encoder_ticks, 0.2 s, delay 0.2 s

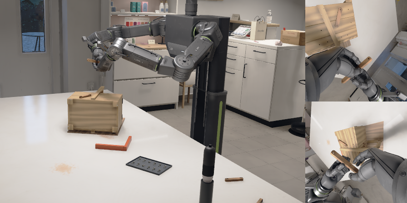R joints 76 41 -81 93 115 -45 117, 555 -8 298, -2 100 0, 24 1 -97, 29, tips 12 19 104, 19 60 105, 5 60 105, -8 34 56, -18 33 50. L joints 57 30 -49 85 92 -65 120, 587 8 304, 0 -100 -1, -26 -1 97, 8, tips 13 -28 104, 20 -49 105, 5 -49 106, -9 -36 47, -18 -35 43. Torso joints 756. Base. Camera 1261 1782 622, -47 -84 -26, -88 48 4
2909,2518,1123,3102,3354,1531,3382,29,12,19,104,19,60,105,5,60,105,-8,34,56,-18,33,50,2699,2387,1494,3017,3100,1304,3414,8,13,-28,104,20,-49,105,5,-49,106,-9,-36,47,-18,-35,43,756,0,0,2048

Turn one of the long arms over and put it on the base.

2909,2517,1122,3103,3352,1534,3385,22,12,23,104,19,56,105,5,56,105,-8,34,56,-18,33,50,2699,2387,1494,3017,3100,1304,3414,0,14,-40,101,19,-42,102,5,-43,103,-9,-37,47,-18,-35,43,756,0,0,2048
